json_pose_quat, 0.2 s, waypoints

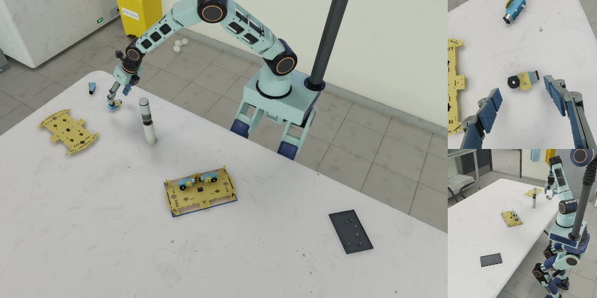R 368 -560 836, 15 -43 -89, -98 3 -18, 76. Base. Camera 1087 371 1830, -55 -31 -77, -52 85 3
{"arm": {"position": [0.368, -0.560, 0.836], "rotation": [0.093, 0.662, -0.713, 0.214], "gripper": 0.076}, "base": [0.000, 0.000, 0.000]}

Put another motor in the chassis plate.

{"arm": {"position": [0.368, -0.562, 0.831]}}
